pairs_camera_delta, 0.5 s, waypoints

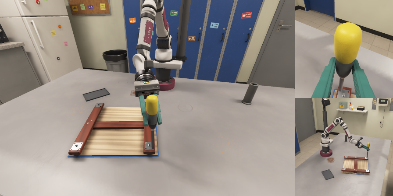R 16 69 407, 15 86 -48, -99 11 -12, 29. Camera 434, -2 -85 -52

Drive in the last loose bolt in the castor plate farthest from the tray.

position x=+0 y=+4 z=+3 rotation rx=+0.1 ry=-0.1 rz=+0.2 grip=-29
